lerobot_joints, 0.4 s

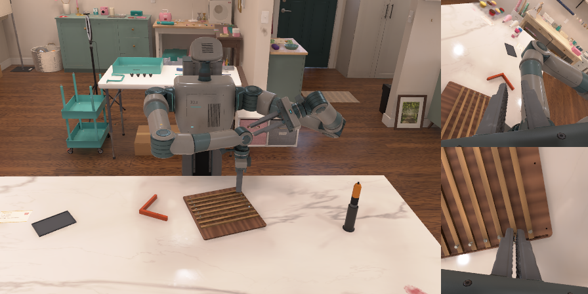R joints 86 -1 -92 105 -96 91 -157, 451 129 803, 3 -2 -100, -99 13 -4, 6. L joints 78 53 -46 102 -49 73 9, 563 157 1149, -1 -91 -42, -70 -29 65, 24. Torso joints 583. Base. Camera 1933 -155 1775, -88 12 -45, 12 99 3
{"right_j1.pos": 86.3, "right_j2.pos": -0.8, "right_j3.pos": -91.7, "right_j4.pos": 104.9, "right_j5.pos": -95.9, "right_j6.pos": 90.8, "right_j7.pos": -157.1, "right_grip.pos": 5, "left_j1.pos": 78.3, "left_j2.pos": 52.7, "left_j3.pos": -45.6, "left_j4.pos": 101.9, "left_j5.pos": -49.0, "left_j6.pos": 73.4, "left_j7.pos": 9.3, "left_grip.pos": 19, "t1.pos": 583.2, "forward.pos": 0.0, "left.pos": 0.0, "turn_left.pos": 0.0}

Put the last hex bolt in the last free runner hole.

{"right_j1.pos": 86.2, "right_j2.pos": -0.4, "right_j3.pos": -91.8, "right_j4.pos": 105.3, "right_j5.pos": -96.0, "right_j6.pos": 90.8, "right_j7.pos": -157.0, "right_grip.pos": 0, "left_j1.pos": 78.3, "left_j2.pos": 52.7, "left_j3.pos": -45.6, "left_j4.pos": 101.9, "left_j5.pos": -48.9, "left_j6.pos": 73.3, "left_j7.pos": 9.2, "left_grip.pos": 19, "t1.pos": 583.2, "forward.pos": 0.0, "left.pos": 0.1, "turn_left.pos": 0.0}
